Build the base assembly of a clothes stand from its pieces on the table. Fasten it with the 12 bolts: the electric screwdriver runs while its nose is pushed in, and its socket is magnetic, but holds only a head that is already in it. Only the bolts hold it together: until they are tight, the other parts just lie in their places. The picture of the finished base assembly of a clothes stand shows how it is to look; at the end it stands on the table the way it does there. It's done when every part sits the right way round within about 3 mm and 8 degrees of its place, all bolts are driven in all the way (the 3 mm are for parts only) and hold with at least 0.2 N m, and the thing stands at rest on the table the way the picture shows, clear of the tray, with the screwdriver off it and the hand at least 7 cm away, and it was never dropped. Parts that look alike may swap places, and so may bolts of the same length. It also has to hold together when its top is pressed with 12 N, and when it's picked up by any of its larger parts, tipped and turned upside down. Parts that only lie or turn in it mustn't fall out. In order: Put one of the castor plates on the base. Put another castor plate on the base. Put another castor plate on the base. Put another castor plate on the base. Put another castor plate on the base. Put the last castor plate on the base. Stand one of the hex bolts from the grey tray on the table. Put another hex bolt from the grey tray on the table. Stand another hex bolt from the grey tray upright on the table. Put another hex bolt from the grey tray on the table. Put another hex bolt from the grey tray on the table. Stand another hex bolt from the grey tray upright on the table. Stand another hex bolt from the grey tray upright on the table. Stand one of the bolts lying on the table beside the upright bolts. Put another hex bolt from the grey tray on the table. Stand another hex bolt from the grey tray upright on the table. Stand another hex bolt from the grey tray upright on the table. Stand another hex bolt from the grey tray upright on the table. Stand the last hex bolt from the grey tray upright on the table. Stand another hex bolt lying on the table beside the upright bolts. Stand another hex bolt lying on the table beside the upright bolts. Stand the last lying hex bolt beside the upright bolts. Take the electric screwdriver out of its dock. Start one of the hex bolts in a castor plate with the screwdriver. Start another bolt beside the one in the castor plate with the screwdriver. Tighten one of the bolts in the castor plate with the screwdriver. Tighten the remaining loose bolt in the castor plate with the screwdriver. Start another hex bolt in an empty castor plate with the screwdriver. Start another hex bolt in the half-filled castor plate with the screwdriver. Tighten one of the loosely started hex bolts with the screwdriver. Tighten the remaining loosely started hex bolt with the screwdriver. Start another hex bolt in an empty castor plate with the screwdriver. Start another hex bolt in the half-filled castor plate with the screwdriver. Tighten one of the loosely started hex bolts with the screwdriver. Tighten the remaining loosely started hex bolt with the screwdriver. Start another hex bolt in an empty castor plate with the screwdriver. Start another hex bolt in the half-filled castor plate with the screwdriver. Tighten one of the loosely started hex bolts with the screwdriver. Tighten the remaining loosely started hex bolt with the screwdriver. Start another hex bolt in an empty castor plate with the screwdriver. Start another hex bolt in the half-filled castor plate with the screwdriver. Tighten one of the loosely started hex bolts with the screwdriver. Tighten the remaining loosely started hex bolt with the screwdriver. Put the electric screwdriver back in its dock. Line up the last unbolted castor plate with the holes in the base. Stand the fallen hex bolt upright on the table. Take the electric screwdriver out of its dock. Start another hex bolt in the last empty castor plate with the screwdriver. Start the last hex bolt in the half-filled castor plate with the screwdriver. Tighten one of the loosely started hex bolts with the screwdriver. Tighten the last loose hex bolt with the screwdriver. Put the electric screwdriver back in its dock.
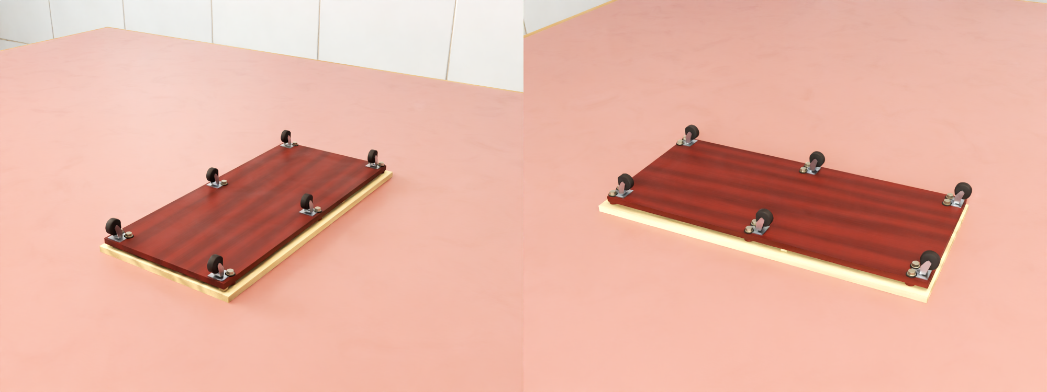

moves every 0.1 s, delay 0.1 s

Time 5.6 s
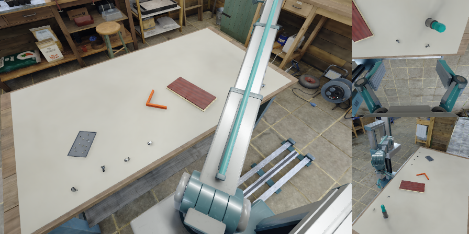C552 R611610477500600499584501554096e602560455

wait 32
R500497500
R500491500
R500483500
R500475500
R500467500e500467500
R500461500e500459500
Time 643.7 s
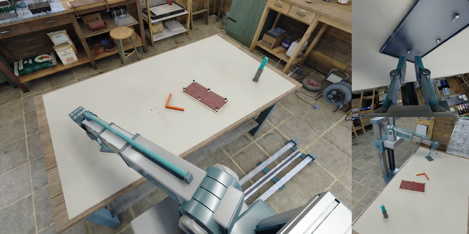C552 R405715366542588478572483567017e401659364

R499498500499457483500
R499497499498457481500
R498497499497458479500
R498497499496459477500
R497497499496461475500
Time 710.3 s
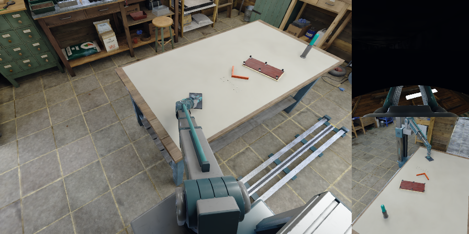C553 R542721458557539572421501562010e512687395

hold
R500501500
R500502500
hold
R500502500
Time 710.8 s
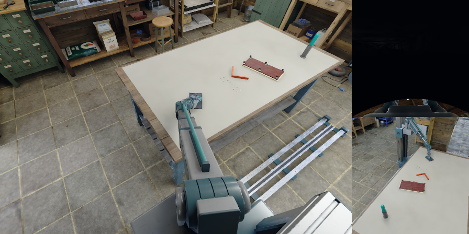C553 R542722458557539572421501562010e512688395

R500502500
hold
R500500500
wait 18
R500500501
hold
hold
hold
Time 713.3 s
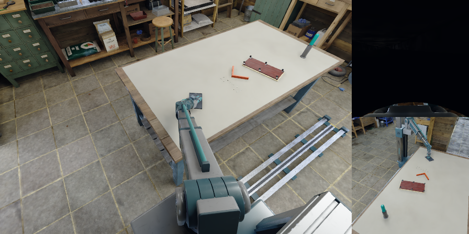C553 R542722458557539572421501562010e512688395

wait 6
R500500500500500500490
hold
hold
hold
hold
hold
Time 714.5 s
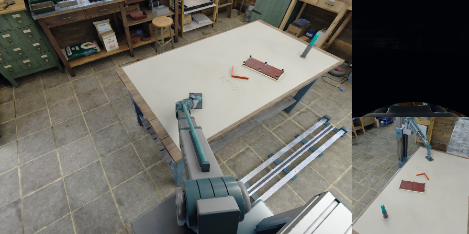C553 R542722459557539572421501562006e512688395

hold
R500499500
R500498500
R500495500
R500492499
R500489499
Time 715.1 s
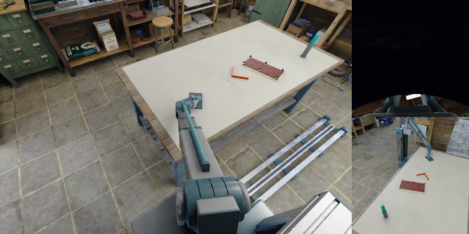C553 R542721459557539572421501562006e512688395

R500487499
R500488500
R500492500
hold
hold
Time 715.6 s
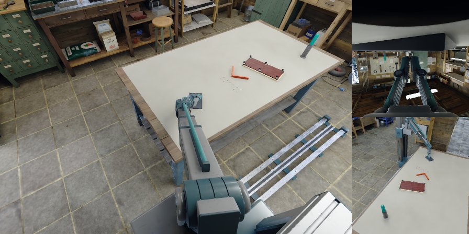C553 R542717458557539572421501562006e512684395

hold
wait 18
R505494503498500502500
R511486507496501504500
R523479513492502508500
R533476518488502511500
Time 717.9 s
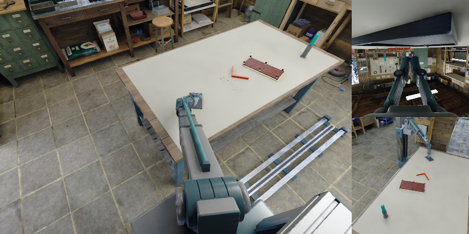C553 R544715459557541571422501562006e513681396

R543478524484503515500
R550482529481503518500
R554488532479503521500
R557494534477503523500
R557498534476503524500
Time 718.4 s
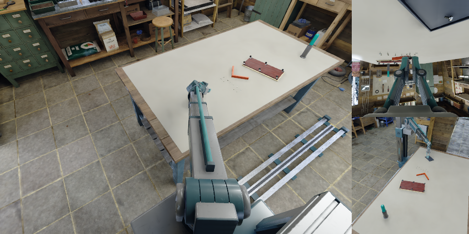C553 R560708468550565557425500566006e531664411

R558500534475503525500
R557501534475503525500
R558502534475503525500
R557504533476503524500
R556506533476503523500
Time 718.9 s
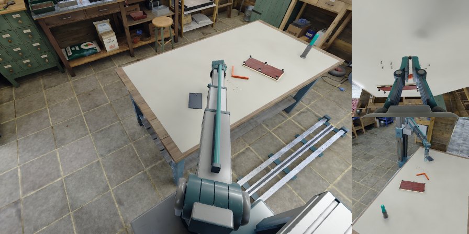C553 R583708481525593528429498570005e563651441

R553508531479503521500
R549512529481503519500
R542518524484503516500
R533524519487502513500
R522526512491501509500
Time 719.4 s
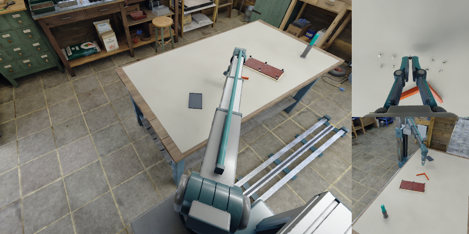C553 R603712493498600500432499574005e596651470

R512525506494501505500
R505517502
R501510500
hold
hold
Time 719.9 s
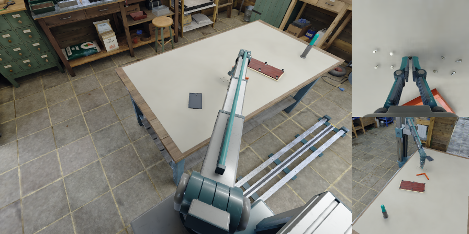C553 R608720496489599491433500575005e606659478

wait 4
R500501500
R500502500
R500503500
R500503500
hold
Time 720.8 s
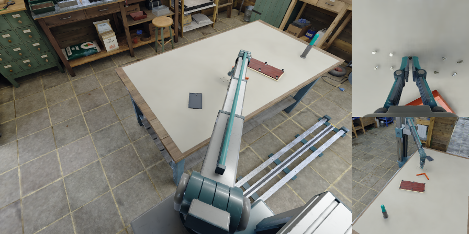C553 R608721496490599491433500575005e605660478

R500502500
hold
hold
R500501500
R500501500
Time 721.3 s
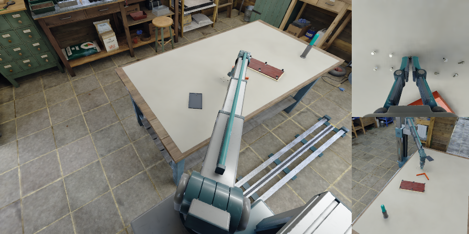C553 R608722496490599491433500575005e605661478

R500502500
hold
R500502500
R500500500
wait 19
R500500499
R500500499500500500514
R500500499500500500509
R500500500
hold
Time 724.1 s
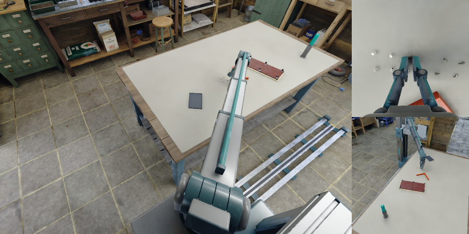C553 R608722496490599491433500575015e605661477

hold
R500498500
R499497500
R500494500
R499491500
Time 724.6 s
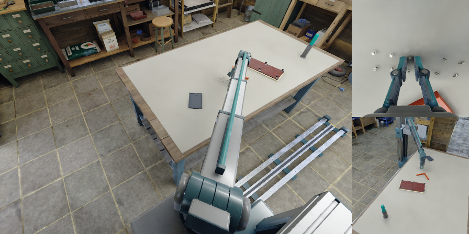C553 R608721496490599491433500575015e605661478

R496488499500502499500
R489486496500504498500
R478487492500510495500
R468489488500516492500
R457493484499523489500
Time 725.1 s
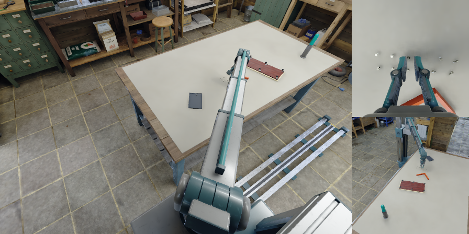C553 R606717495491599491436501577015e602657476

R450495482499529486505
R445497479499533483500
R443497478499537482500
R443497477499539481496
R443498478499540480500
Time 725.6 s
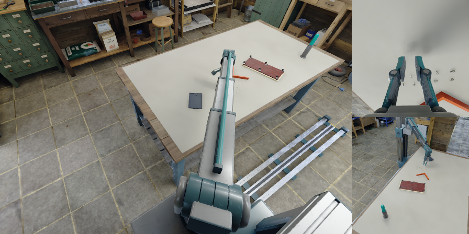C553 R587715488507599491471511595020e576654469

R443499478499540480500
R443500478499540480500
R444500477499539481500
R445500477499537482500
R448500479499533483500
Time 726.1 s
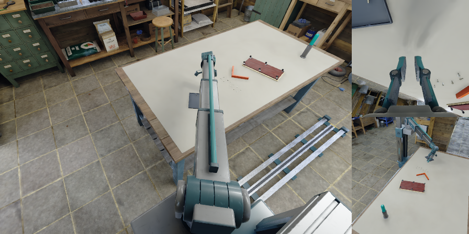C553 R565714479527594480527512595017e547656465

R450501481499530485500
R455502483500525487500
R459503485500521490500
R469507488500515493500
R479512492499510495500
